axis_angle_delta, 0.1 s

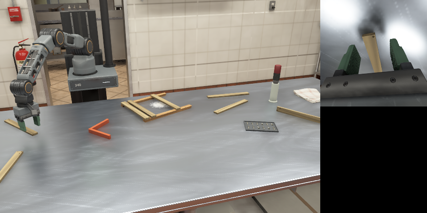R 589 -266 51, 1 -1 -100, 63 -77 1, 59. Base. Camera 1878 52 638, -89 22 -40, 25 97 -2

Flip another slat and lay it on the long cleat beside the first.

position: 0.0 0.0 -0.3; gripper: 5.6
base: 0.0 0.0 0.0
